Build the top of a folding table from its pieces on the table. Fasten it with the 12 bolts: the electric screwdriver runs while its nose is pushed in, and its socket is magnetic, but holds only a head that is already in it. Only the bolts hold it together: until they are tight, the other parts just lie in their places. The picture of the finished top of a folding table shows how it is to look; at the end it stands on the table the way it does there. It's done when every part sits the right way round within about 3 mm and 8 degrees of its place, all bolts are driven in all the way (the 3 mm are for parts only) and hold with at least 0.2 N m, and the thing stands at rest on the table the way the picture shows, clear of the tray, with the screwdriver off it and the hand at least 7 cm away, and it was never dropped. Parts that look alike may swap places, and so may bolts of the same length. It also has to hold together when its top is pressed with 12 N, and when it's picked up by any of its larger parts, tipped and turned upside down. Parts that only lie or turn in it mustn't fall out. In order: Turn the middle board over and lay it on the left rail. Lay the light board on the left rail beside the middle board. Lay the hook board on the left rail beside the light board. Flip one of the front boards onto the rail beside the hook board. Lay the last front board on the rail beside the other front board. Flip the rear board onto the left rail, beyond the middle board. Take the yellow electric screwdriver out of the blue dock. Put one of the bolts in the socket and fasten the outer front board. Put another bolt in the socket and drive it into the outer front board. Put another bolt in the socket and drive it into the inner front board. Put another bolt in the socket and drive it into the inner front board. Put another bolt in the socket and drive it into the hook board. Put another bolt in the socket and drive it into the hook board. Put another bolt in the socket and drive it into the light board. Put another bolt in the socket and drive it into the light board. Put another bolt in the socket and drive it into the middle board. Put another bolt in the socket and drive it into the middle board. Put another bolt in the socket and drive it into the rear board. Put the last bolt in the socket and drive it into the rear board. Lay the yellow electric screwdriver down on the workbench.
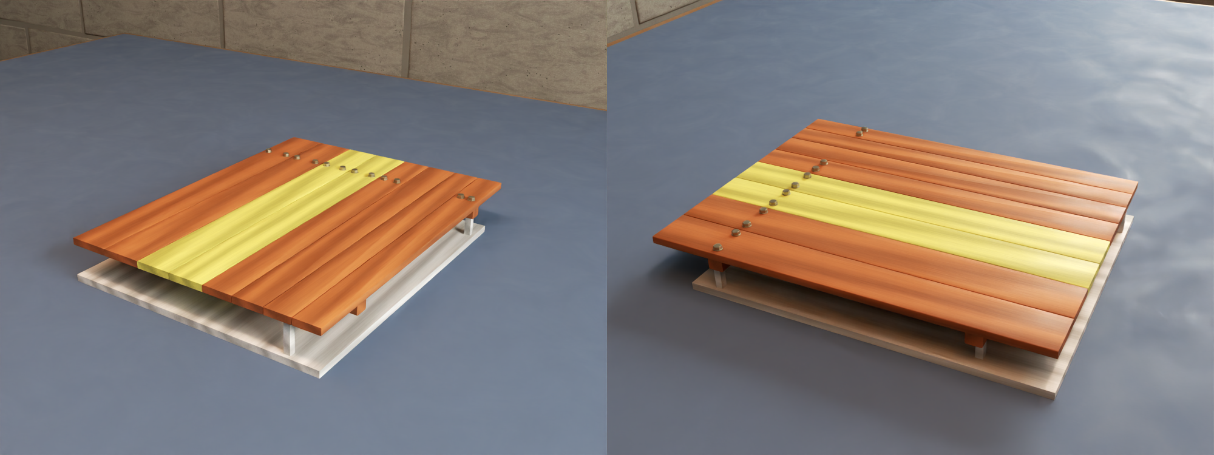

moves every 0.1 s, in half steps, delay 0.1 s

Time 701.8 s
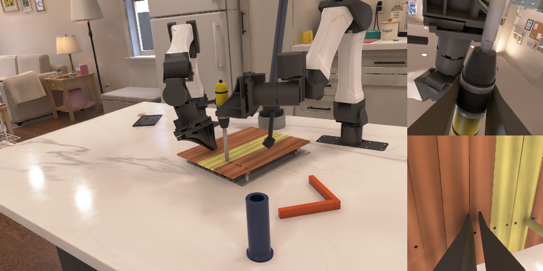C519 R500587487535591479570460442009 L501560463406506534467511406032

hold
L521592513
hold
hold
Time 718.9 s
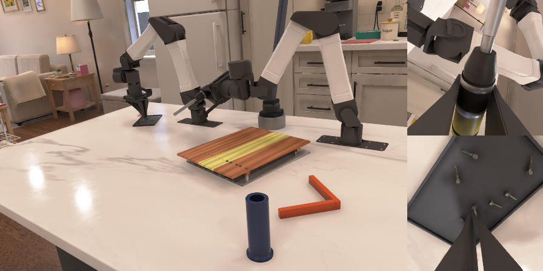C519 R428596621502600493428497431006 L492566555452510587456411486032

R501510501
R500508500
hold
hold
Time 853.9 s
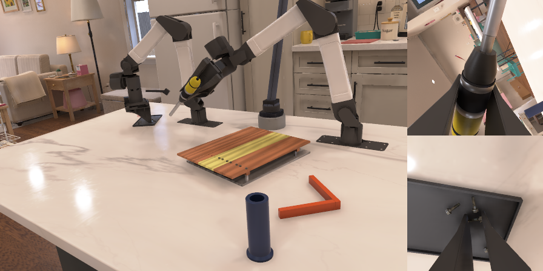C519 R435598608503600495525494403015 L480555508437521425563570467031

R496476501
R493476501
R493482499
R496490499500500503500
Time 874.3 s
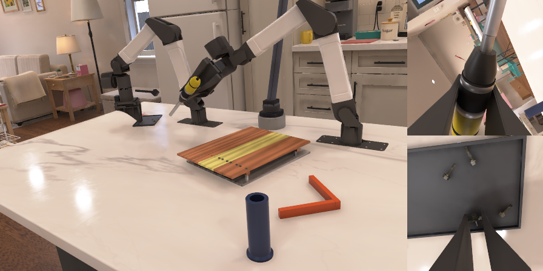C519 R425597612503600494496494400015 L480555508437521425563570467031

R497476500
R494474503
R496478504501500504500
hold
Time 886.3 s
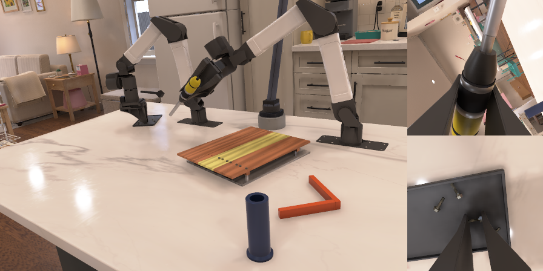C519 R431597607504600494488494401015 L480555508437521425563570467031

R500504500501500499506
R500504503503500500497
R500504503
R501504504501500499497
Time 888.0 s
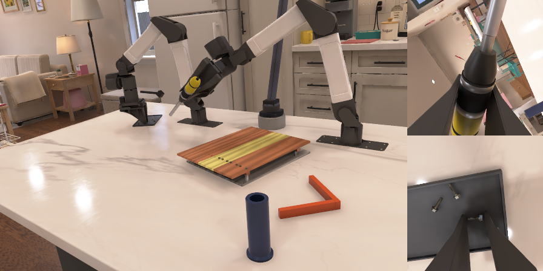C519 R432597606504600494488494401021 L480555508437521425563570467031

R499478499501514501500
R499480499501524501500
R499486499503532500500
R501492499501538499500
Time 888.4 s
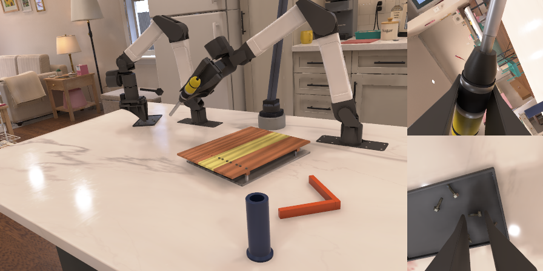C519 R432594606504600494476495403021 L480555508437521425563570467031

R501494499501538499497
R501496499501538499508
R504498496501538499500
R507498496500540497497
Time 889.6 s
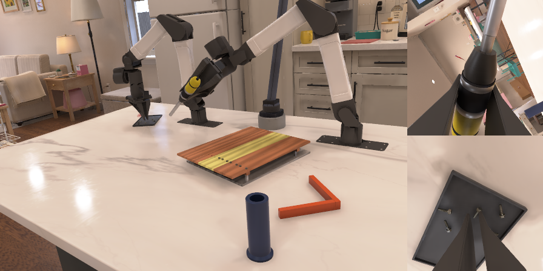C519 R432593605502600493413499450010 L480555508437521425563570467031

R499500501500538497500
R499500504501540496500
R499500504501540496500
R497498506501540499500
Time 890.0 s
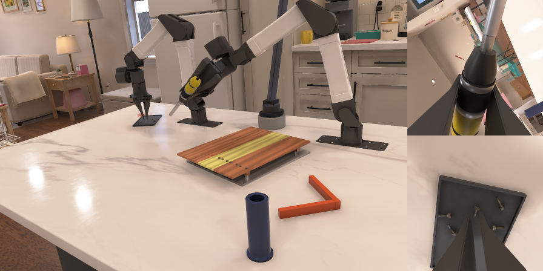C519 R431593606502600493403501474010 L480555508437521425563570467031

R499500507501538499500
R501500507500538497500
R500500506500536497500
R500500506501528499500
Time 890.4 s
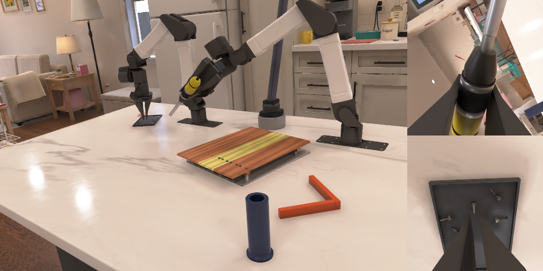C519 R430593607502600493400502500010 L480555508437521425563570467031

R500500503501518499500
R501500501
R501498501500504500500
hold
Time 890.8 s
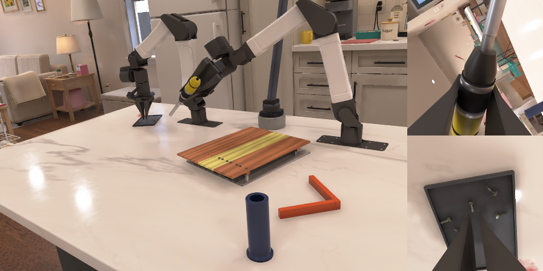C519 R430593608502600493401503511010 L480555508437521425563570467031

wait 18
R503502500
R503508500
R504512501
R503516500
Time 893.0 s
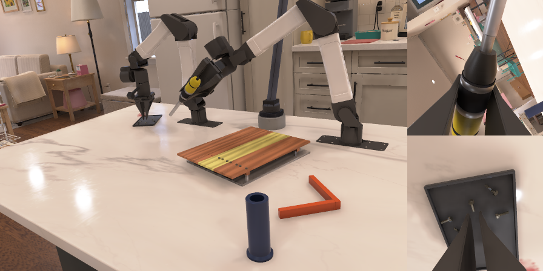C519 R430594608502600493401503511010 L480555508437521425563570467031

R503516497
R503516500
R504514501
hold
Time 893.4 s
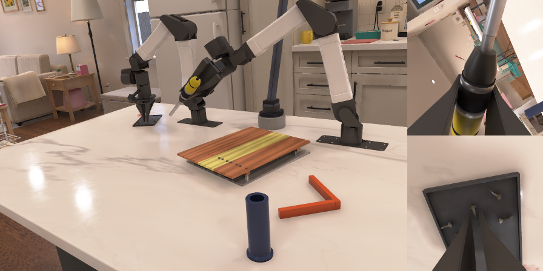C519 R430596607502600493401503512010 L480555508437521425563570467031

hold
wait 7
R499506501
R499508501
R499508501
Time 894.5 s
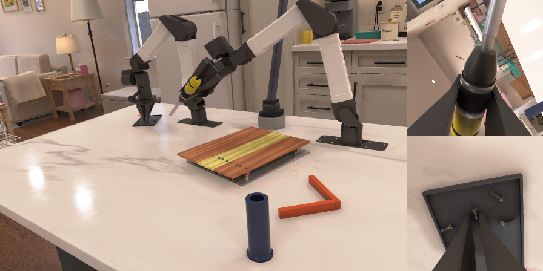C519 R431597607502600493401503511010 L480555508437521425563570467031

R500506500500500500497
hold
R501508501501500499497
hold
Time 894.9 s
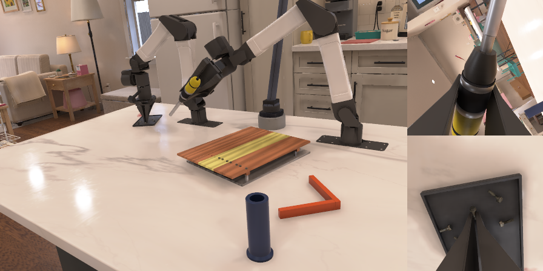C519 R430597607502600493401502511004 L480555508437521425563570467031

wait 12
R500506500
R500502500
R500496500
R499488501500500500500
R497480497
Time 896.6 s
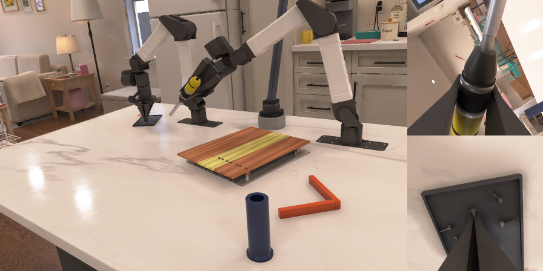C519 R431597607502600493401503511002 L480555508437521425563570467031

R494472489499496504500
R494470475496492507500
R494472455492486508500
R499474431487480510500
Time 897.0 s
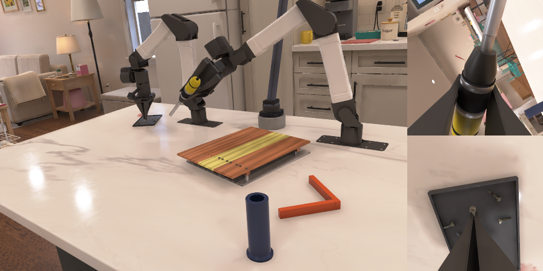C519 R430593605501600492400502509002 L480555508437521425563570467031

R503478412483474511500
R514482398479470513500
R524484388477468511500
R532482388476466510500
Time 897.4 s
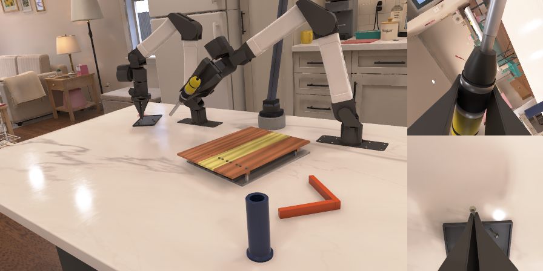C519 R430589589495598481401493492002 L480555508437521425563570467031

R538480391473466510500
R549482397473466507500
R561482400472464506500
R569480408473462504500
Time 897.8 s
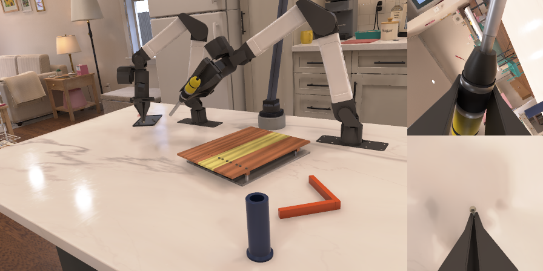C519 R437585567495593463406483471002 L480555508437521425563570467031

R576476418473464501500
R576476426475468500500
R571476435480472500500
R564478445484478499500
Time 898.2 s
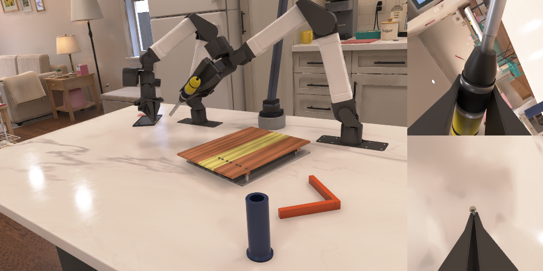C519 R451581550504585447416474452002 L480555508437521425563570467031

R551480458487484499500
R537484472493490499500
R523488480
R511492489
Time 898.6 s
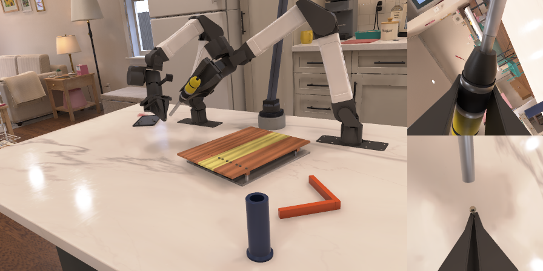C519 R461577542512580441423470444002 L480555508437521425563570467031

R503496494497500500500
R500498497
hold
hold
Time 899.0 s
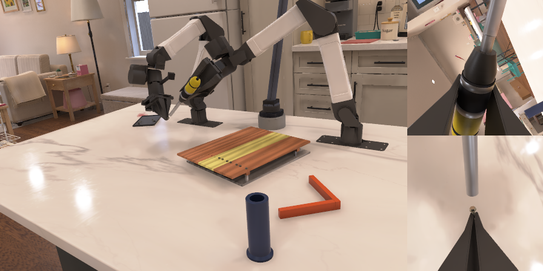C519 R463576540512580441423470444002 L480555508437521425563570467031

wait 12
R501498499
R503496497500500500500
R507494496
R508492494
R507490493
R504490493501500501500
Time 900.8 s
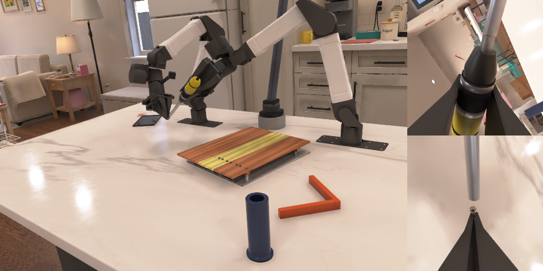C519 R464576540513579441423470444002 L480555508437521425563570467031

R503492494
hold
R500496500
hold
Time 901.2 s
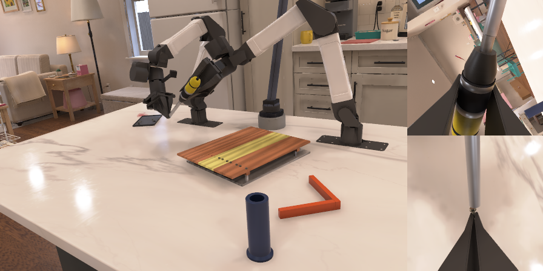C519 R465575539512580441423470444002 L480555508437521425563570467031

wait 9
R499496499
R500494497
R501492496
R501492496
R501492496 L493466501504496516500
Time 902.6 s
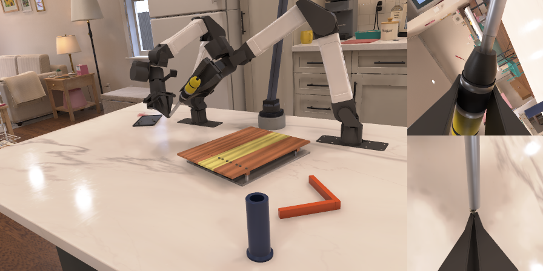C519 R465574538513580441423470443002 L480555508437521425563570467031

R503488494496500499500 L492472506506500514500
R501486493493498499500 L490476507507502513500
R499484490 L490478510506502511500
R497484489492498500500 L492480514506504508500
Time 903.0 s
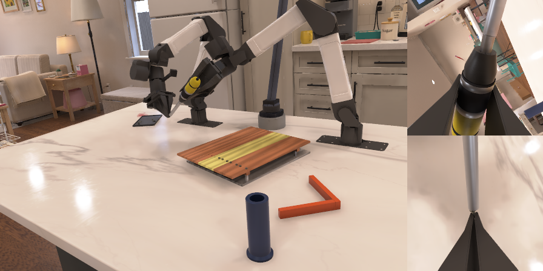C519 R465574538512580441423470444002 L480555508437521425563570467031

R494484489 L492484514
hold
R500484489 L489480514
R501484490492498500500 L487478513506504511500
hold
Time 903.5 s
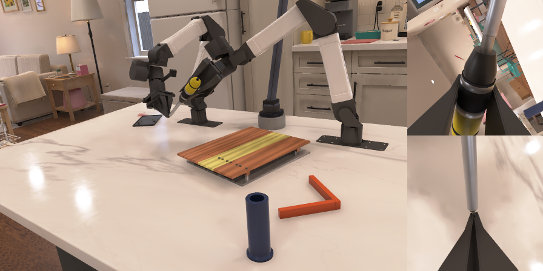C519 R465574538512580442423471443002 L480555508437521425563570467031

hold
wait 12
R501484490492500497500
R501484490492502494500
R504486490493506490500
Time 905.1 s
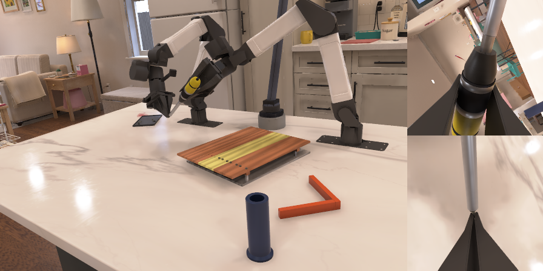C519 R464574538512580441422471444002 L480555508437521425563570467031

R506486492494508486500 L489478511
R507486493496510484500 L489478511507504513500
R510488493496508484500 L487476513506506514500
R507486493497504483500 L486476517506510517500
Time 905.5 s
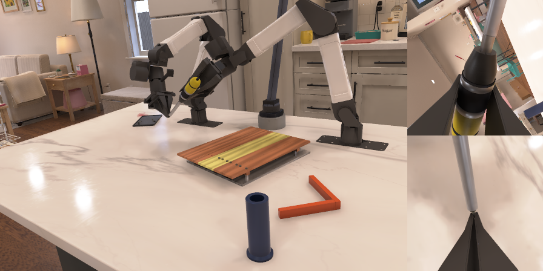C519 R465574538514580442417478449002 L479555508437521425563571467031

R507486493499498482500 L483474520503514520500
R508484492501492482500 L483470520500518525500
R507482490501486482500 L482464521499520530500
R506480489501484482500 L482462521497522531500
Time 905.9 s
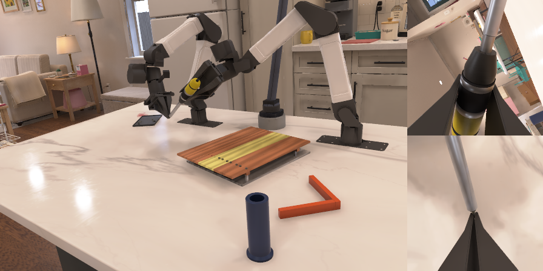C519 R465574539522582447416489448002 L479556508431515429557573461031

R506482489501484482500 L482458521497524531500
R506482489501486482500 L482456521497524531500
R504484487501486482500 L483456523497524531500
R504486487503486483500 L484454521497524534500
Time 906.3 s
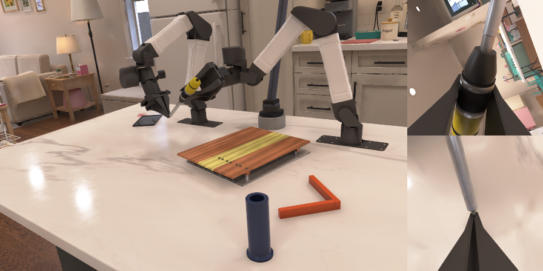C519 R465573539535583456421502439002 L477556509423505436545574451031

R503486489504486482500 L486452523497524537500
R501488490506486483500 L487448521497522537500
R501490490506486483500 L489448520496524535500
R503490492504486484500 L490448521497524534500
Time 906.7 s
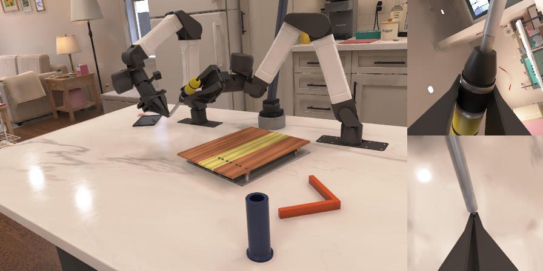C519 R465572538548581466428514432001 L476556510417493445533574442031

R504490493504488484500 L494450523499522533500
R506490492 L496452521500518528500
R506492492499498493500 L496454521503514523500
R506492492494502497500 L494456523506510517500
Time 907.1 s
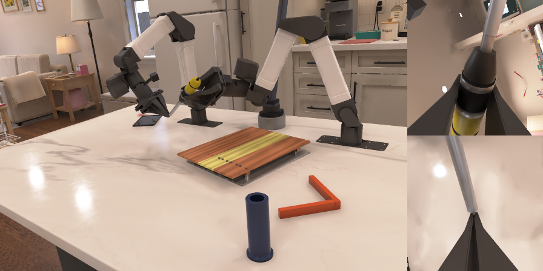C519 R465572538555579472433521429001 L476556510414484452523573436031

R506490492493504499500 L496460521510508513500
R507490493492506500500 L496460521510506510500
R507490493492506500500 L497458520508504511500
R504494496493504501500 L497452514507502516500
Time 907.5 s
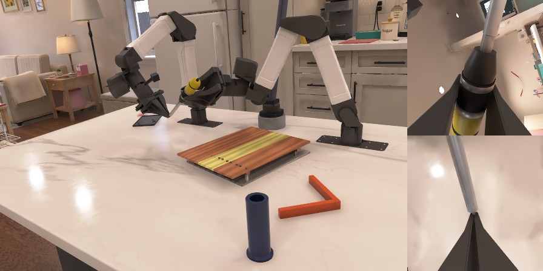C519 R465572538553580470432519430002 L476556510414487450525574437031

R500496497496502501500 L497446506507502518500
R497500500500502503500 L499440499509500520500
R494504503503502503500 L501436496509498523500
R493508504504500504500 L501434496509496523500
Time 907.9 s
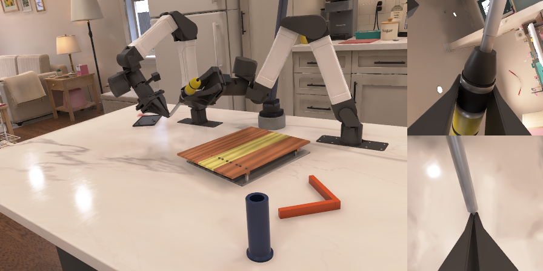C519 R465572538551580469431517430002 L476556509415488448527574439031

R493510507 L503430494507496524500
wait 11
L503432494
R493508504 L501434496507498524500
R494508503501502504514 L501434493
hold
